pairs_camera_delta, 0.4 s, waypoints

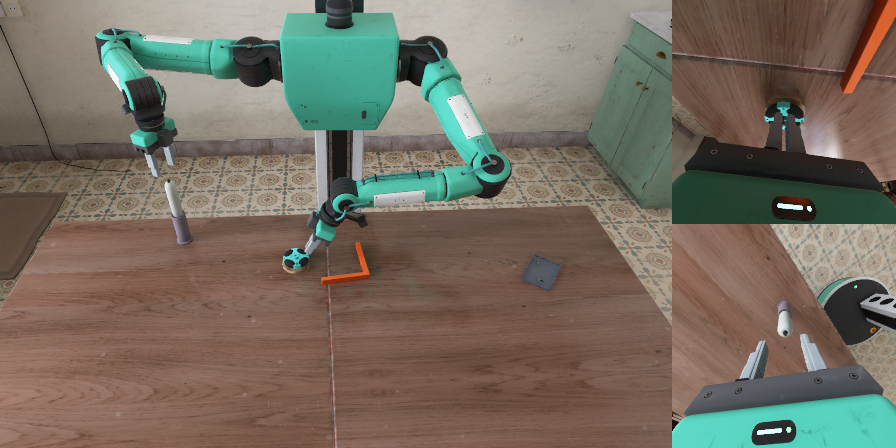R -459 -153 1288, 0 75 66, 43 -59 68, 48. L -73 66 1347, -45 67 59, -5 65 -76, 6. Base. Camera 989, 0 -76 -65

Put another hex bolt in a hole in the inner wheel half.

R: position x=+0 y=+0 z=+0 rotation rx=+0.1 ry=+0.0 rz=+0.0 | L: position x=+0 y=+6 z=+5 rotation rx=+0.3 ry=-0.2 rz=+0.0 grip=-6 | base forward=+0 left=+0 turn_left=+0.0
